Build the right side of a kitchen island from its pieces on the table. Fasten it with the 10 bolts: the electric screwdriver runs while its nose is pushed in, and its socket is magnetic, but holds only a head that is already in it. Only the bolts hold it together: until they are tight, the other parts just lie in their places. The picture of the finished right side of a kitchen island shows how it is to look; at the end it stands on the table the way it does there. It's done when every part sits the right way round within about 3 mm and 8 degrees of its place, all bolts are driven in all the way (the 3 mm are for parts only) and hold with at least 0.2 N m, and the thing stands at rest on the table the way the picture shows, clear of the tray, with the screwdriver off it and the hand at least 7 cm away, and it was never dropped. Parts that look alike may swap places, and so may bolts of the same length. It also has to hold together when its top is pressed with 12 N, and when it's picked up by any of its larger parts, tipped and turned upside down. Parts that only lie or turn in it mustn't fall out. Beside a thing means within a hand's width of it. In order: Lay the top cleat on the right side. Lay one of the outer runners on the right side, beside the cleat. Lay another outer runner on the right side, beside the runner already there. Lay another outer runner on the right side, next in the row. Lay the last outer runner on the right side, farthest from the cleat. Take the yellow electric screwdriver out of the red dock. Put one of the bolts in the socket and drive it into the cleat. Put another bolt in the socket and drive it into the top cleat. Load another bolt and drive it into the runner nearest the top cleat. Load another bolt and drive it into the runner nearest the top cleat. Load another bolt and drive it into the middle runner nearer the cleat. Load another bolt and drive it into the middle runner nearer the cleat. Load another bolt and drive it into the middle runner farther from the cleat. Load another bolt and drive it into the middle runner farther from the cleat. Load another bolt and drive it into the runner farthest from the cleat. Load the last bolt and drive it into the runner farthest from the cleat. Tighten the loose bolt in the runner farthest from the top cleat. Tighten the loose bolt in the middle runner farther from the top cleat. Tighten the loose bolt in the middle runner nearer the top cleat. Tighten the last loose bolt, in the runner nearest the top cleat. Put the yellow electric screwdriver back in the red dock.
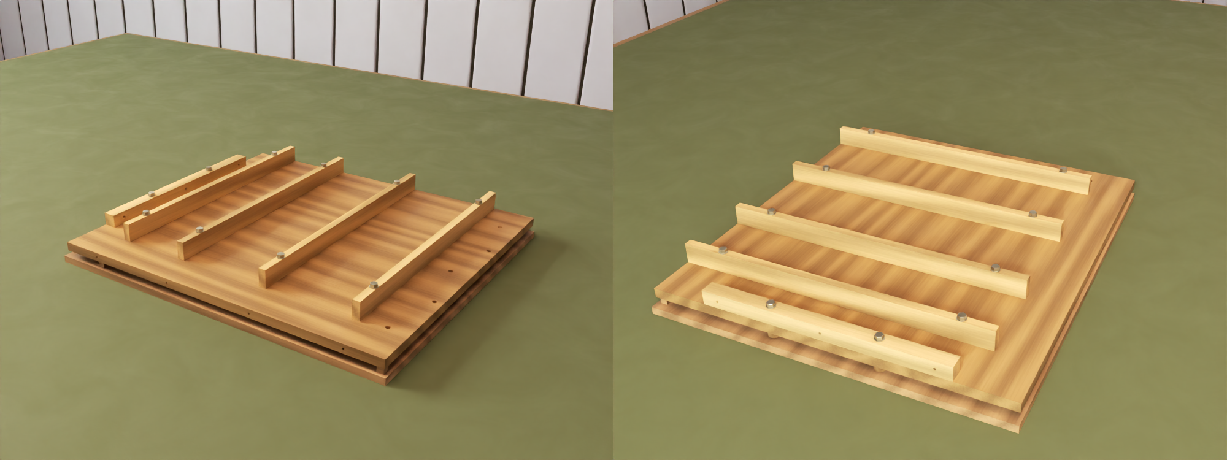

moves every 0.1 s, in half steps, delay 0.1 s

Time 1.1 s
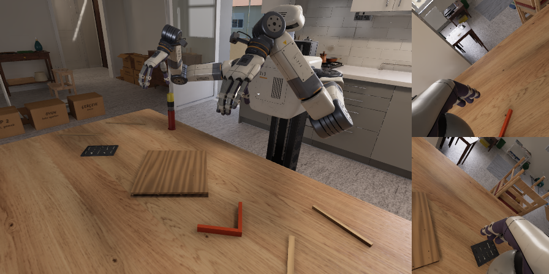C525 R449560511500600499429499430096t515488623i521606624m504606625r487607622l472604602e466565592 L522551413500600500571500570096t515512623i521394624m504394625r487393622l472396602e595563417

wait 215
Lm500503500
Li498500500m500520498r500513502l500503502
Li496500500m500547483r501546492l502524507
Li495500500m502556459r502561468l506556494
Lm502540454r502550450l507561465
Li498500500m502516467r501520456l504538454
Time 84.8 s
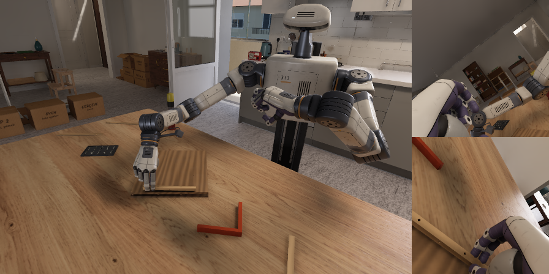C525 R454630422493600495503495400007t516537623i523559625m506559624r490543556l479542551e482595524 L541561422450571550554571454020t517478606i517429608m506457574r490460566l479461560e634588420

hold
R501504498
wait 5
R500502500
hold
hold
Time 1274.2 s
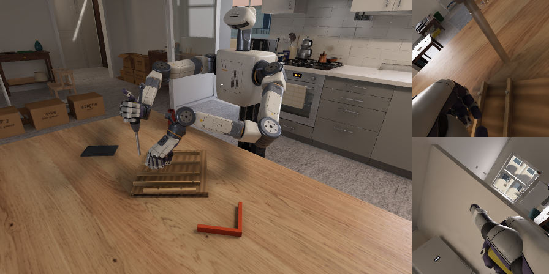C525 R448565443567481428426472439000t566594580i521537579m505537578r489536577l471545575e445560568 L460624440500600500582500557003t517466606i518440608m506457575r490460566l479461559e560595463

B497526486
B496542478
B495550475
B494547477
L499500502 B495534483
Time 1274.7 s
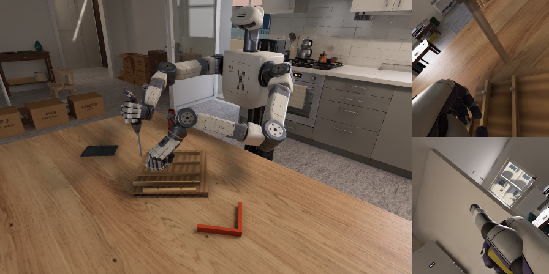C525 R451565438562481424422472443000t566594580i521537579m505537578r489536577l471545575e457560563 L463624434500600500586500552003t517466606i518440608m506457575r490460566l479461559e565595449

B498516492
hold
hold
hold
hold
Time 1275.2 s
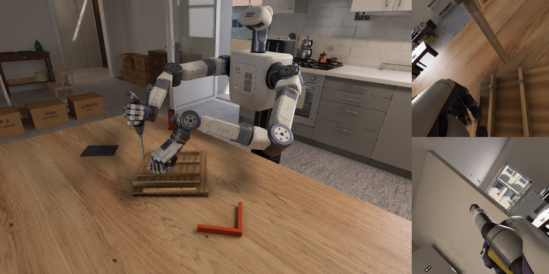C525 R451565437560481423421472445000t566594580i521537579m505537578r489536577l471545575e460560562 L464624433500600500587500550003t517466606i518440608m506457575r490460566l479461559e566596447

hold
hold
hold
hold
hold
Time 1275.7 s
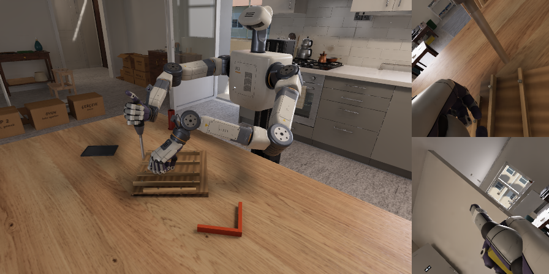C525 R451565437560481423421472445000t566594580i521537579m505537578r489536577l471545575e460560561 L464624433500600500587500550003t517466606i518440608m506457575r490460566l479461559e566596447

hold
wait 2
R503506499 L502504501
R503522497 L503518499
R504538495 L503530497
R503542495 L503534497
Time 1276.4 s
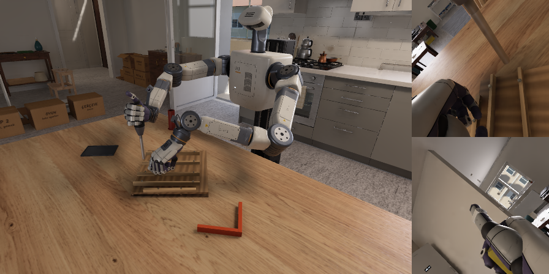C525 R452568437560481423421472445000t566594580i521537579m505537578r489536577l471545575e461562560 L464626433500600500587500550003t517466606i518440608m506457575r490460566l479461559e567597447

R503534497 L502526501
R502520501 L501514503500502500500
R501512503
R502506501 L502500501
R502508501
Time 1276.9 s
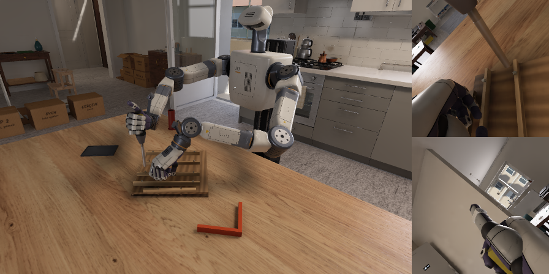C525 R452574436560481423421472445000t566594580i521537579m505537578r489536577l471545575e462566559 L465630433500600500587500549003t517466606i518440608m506457575r490460566l479461559e567598448

R502508501
R500506500
hold
hold
hold
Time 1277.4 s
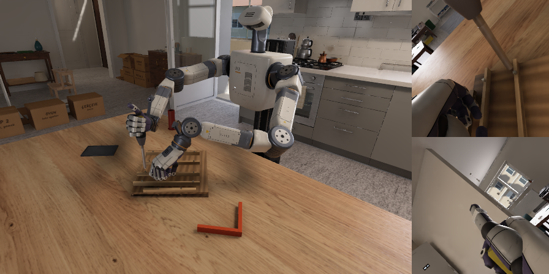C525 R452576436560481423421472445000t566594580i521537579m505537578r489536577l471545575e462567559 L465630432500600500587500549003t517466606i518440608m506457575r490460566l479461559e568598448

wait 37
R499502502
R499506502
R499510502
R499510502
R499510502
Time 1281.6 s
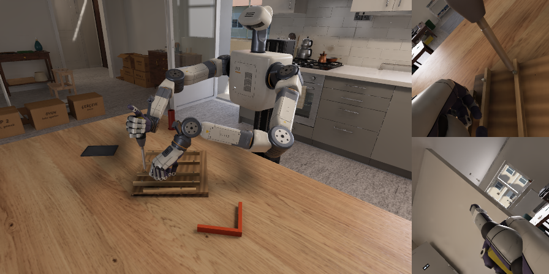C525 R452578436560481423421472445000t566594580i521537579m505537578r489536577l471545575e463568559 L465630433500600500587500549003t517466606i518440608m506457575r490460566l479461559e568598448

R500508500
R500508500
R502508501
R502510501
R505510498
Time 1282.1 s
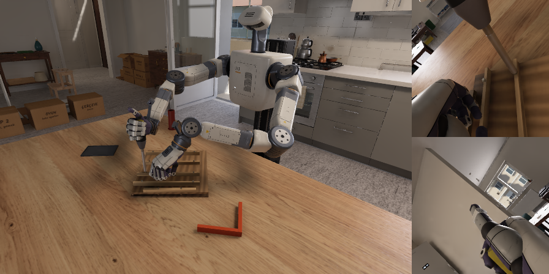C525 R452580437560481423421472445000t566594580i521537579m505537578r489536577l471545575e463569558 L465630432500600500587500549003t517466606i518440608m506457575r490460566l479461559e568598448

R503510497
R503512497
R501514498500502500500
hold
hold
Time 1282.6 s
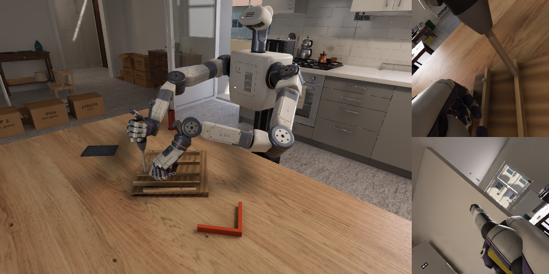C525 R452581436560482422421471446000t567594580i521537579m505537578r489536577l471545575e464570558 L465630433500600500587500549003t517466606i518440608m506457575r490460566l479461559e568598448

hold
hold
hold
R498510499
hold
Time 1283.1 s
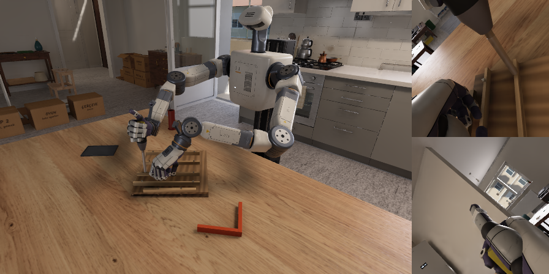C525 R452581436560482422421471446000t567594580i521537579m505537578r489536577l471545575e464570557 L465630433500600500587500549003t517466606i518440608m506457575r490460566l479461559e568598448

hold
hold
hold
R500508500
hold
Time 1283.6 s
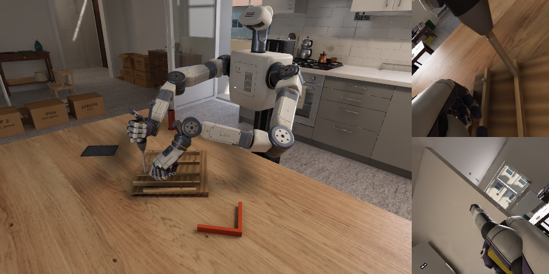C525 R452582436560482422421471446000t567594580i521537579m505537578r489536577l471545575e464570557 L465630433500600500587500549003t517466606i518440608m506457575r490460566l479461559e568598448

hold
hold
hold
hold
hold
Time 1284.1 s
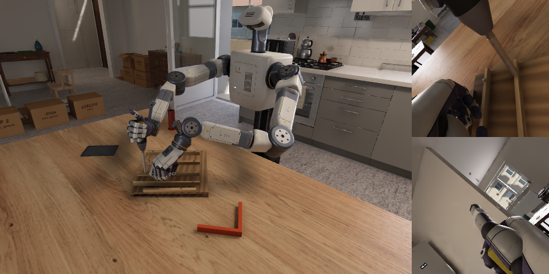C525 R452582436560482422421471446000t566594580i521537579m505537578r489536577l471545575e464570557 L465630433500600500587500549003t517466606i518440608m506457575r490460566l479461559e568598448

hold
hold
R501508498
hold
hold
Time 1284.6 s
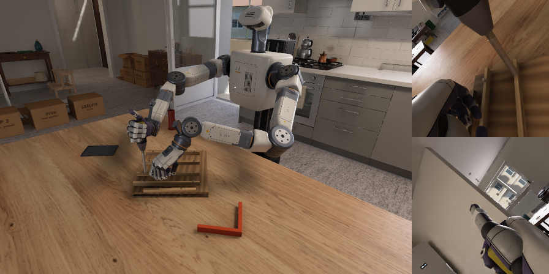C525 R452582436560482422421471446000t566594580i521537579m505537578r489536577l471545575e464570557 L465630433500600500587500549003t517466606i518440608m506457575r490460566l479461559e568598448

hold
hold
hold
hold
Ri500499495r499501493
